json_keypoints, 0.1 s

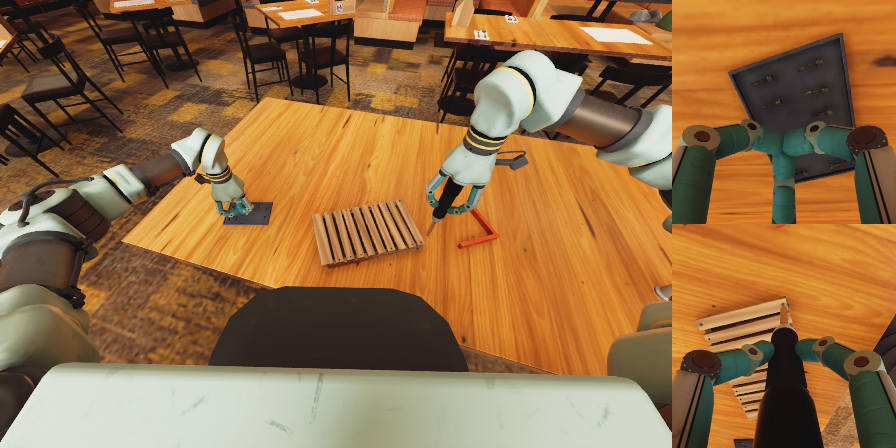R 444 -241 212, 0 0 -100, -87 50 0, 23, tips 0 -18 146, 17 10 147, -19 10 147. L 548 319 34, 0 0 -100, 97 22 0, 0, tips 0 7 131, 7 -4 132, -6 -3 131. Base. Camera 100 2 598, 58 1 -81, 2 -100 0
{"right": {"points": [443.6, -241.3, 332.3, 462.2, -251.8, 212.3, 425.3, -230.5, 212.3], "thumb": [0.0, -17.6, 145.9], "index": [16.8, 9.6, 146.6], "middle": [-18.5, 9.7, 146.7]}, "left": {"points": [548.1, 319.2, 154.0, 557.9, 321.7, 34.0, 538.4, 317.3, 34.0], "thumb": [0.0, 6.8, 131.4], "index": [7.4, -3.7, 131.9], "middle": [-5.7, -3.3, 131.1]}, "base": [0.0, 0.0, 0.000]}

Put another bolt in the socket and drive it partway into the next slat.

{"right": {"points": [443.6, -241.4, 333.3, 455.7, -248.2, 213.3, 431.7, -234.3, 213.3], "thumb": [0.0, 1.6, 135.2], "index": [-11.1, -3.5, 128.6], "middle": [9.5, -4.2, 128.7]}, "left": {"points": [547.9, 319.3, 154.0, 557.7, 321.7, 34.1, 538.2, 317.2, 34.0], "thumb": [0.0, 6.0, 131.1], "index": [3.9, -2.4, 128.7], "middle": [-4.5, -3.2, 130.8]}, "base": [0.0, 0.2, 0.000]}
